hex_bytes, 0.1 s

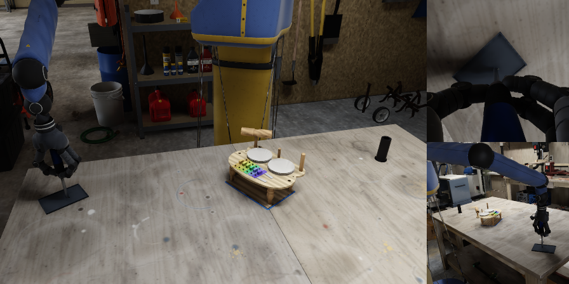R -523 690 976, 6 100 -2, 99 -6 -8, 11, tips 0 -20 157, 15 14 159, -15 14 159. Base. Camera 793, 0 50 87, 100 0 0

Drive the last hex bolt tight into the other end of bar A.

7D77FF7FC8207FE938FEF800800800800800800800800800800800800
